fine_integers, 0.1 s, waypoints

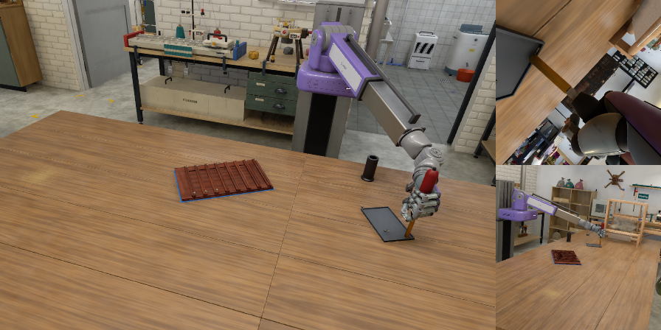R 834 274 120, 64 -76 -10, 74 64 -19, 0, tips 36 64 102, 19 32 74, 5 29 74, -8 26 68, -20 28 66. Base. Camera 1623 39 663, -83 -20 -52, -27 96 5
83361,27360,11976,5767,16369,-8005,0,3600,6394,10230,1919,3157,7363,514,2895,7397,-784,2605,6831,-2017,2776,6581,0,0,0

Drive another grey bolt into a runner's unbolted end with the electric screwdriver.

83281,27671,11950,5636,16377,-7878,0,3415,6592,10177,1929,3068,6961,513,2893,7386,-758,2596,6631,-1765,2892,5184,-14,-23,1
